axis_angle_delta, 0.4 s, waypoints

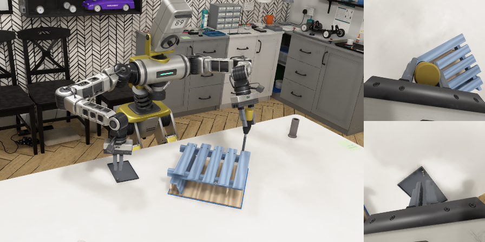R 388 -406 56, 0 0 -100, -57 -82 0, 10. L 618 78 251, 44 0 -90, 0 -100 0, 36. Base. Camera 1645 -1066 944, -72 55 -42, 58 81 7

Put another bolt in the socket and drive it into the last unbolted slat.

right position: 0.0 0.0 0.0
left position: -0.2 0.0 -1.4; gripper: 2.6
base: 0.0 0.0 0.0
